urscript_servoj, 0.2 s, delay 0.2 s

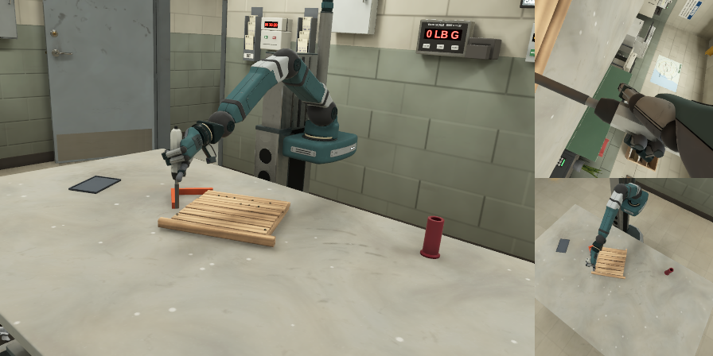R joints 87 51 72 -21 -72, 70 -828 173, -54 -76 -36, 79 -61 11, 0, tips 65 96 79, 21 32 68, 4 34 61. Torso joints 508. Base. Camera 977 -1580 501, -57 77 -29, 79 60 6
servoj([1.5260, 0.8969, 1.2547, -0.3616, -1.2593])
rq_move(255)
set_thumb([0.065, 0.096, 0.079])
set_index([0.021, 0.032, 0.068])
set_middle([0.004, 0.034, 0.061])
set_torso([0.508])
set_base([0.000, 0.000, 0.0000])

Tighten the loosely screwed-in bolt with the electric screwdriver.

servoj([1.5249, 0.9005, 1.2572, -0.3654, -1.2554])
set_thumb([0.064, 0.095, 0.079])
set_index([0.022, 0.034, 0.063])
set_middle([0.005, 0.038, 0.054])
set_base([0.000, 0.000, -0.0001])
